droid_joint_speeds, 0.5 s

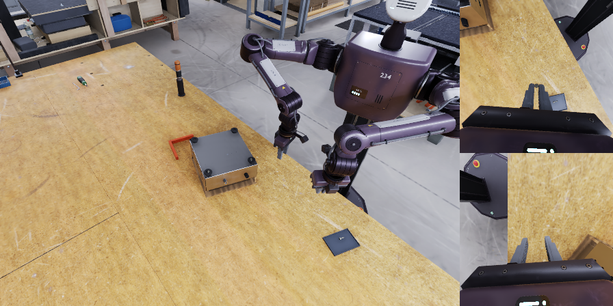R joints 102 56 -125 129 -67 -9 -109, 336 -215 845, -1 -1 -100, 100 -4 -1, 34. L joints 106 11 -115 72 -71 38 11, 522 26 956, -22 -18 -96, -64 77 0, 8. Torso joints 716. Base. Camera 1214 139 1748, -57 -43 -70, -60 80 0

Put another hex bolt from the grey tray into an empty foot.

[0.00, -0.02, 0.01, 0.01, -0.01, 0.00, 0.02, 0.69, 0.00, 0.02, 0.01, 0.02, 0.00, -0.01, 0.00, 0.94, 0.000, -0.036, -0.200, -0.211]
